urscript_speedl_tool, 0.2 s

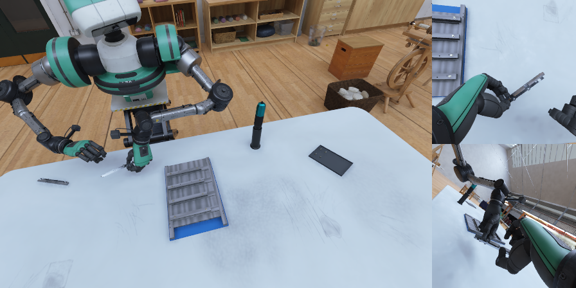R -467 586 517, 66 72 -22, 70 -70 -16, 10, tips 18 29 107, 18 65 107, 7 43 74, -10 40 66, -21 39 59. L -385 628 528, -71 66 24, -37 -64 67, 2, tips 17 -41 123, 24 -58 125, 6 -57 124, -10 -43 56, -22 -42 51. Base. Camera 694, -4 71 70, 100 5 0

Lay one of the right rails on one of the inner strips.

speedl(in_tool([-0.001, 0.001, -0.049, 0.00, 0.00, 0.00]), a=5) # right
rq_move(226) # right
set_thumb([0.000, 0.000, 0.000]) # right
set_index([0.000, 0.000, 0.000]) # right
set_middle([0.000, 0.000, 0.000]) # right
set_ring([0.000, 0.000, 0.000]) # right
set_little([0.000, 0.000, 0.000]) # right
speedl(in_tool([-0.064, -0.080, -0.147, 0.49, -0.42, 0.12]), a=5) # left
rq_move(255) # left
set_thumb([0.000, 0.000, 0.000]) # left
set_index([-0.004, 0.005, -0.003]) # left
set_middle([0.000, 0.000, 0.000]) # left
set_ring([0.000, 0.000, 0.000]) # left
set_little([0.000, 0.000, 0.000]) # left
set_base([0.000, 0.000, 0.00])
